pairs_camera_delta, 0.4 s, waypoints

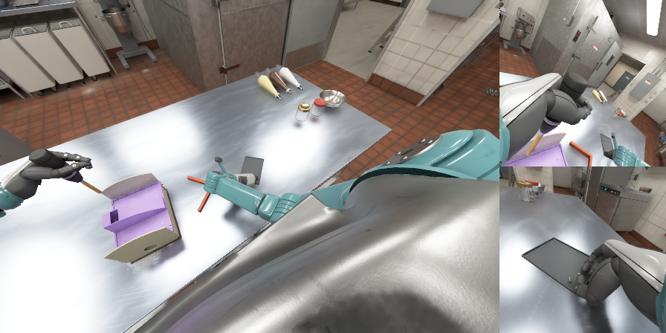R -14 57 768, 0 9 100, 100 2 -1, 2, tips 18 35 107, 18 59 108, 6 43 74. L -421 -11 427, 93 -12 36, 30 82 -49, 0, tips 15 -44 122, 21 -47 125, 5 -40 121. Base. Head -36 55. Camera 665, 0 -57 -82

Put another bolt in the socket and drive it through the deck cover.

R: position x=+2 y=+2 z=+5 grip=+1 thumb thumb_x=+0 thumb_y=-1 thumb_z=-1 index index_x=+0 index_y=+1 index_z=+0 middle middle_x=+0 middle_y=+0 middle_z=+0 | L: position x=+0 y=+0 z=-1 rotation rx=-0.1 ry=-0.3 rz=+0.2 thumb thumb_x=+13 thumb_y=-31 thumb_z=-18 index index_x=-4 index_y=+34 index_z=-24 middle middle_x=+0 middle_y=+6 middle_z=-4 | base forward=+0 left=+0 turn_left=+0.0
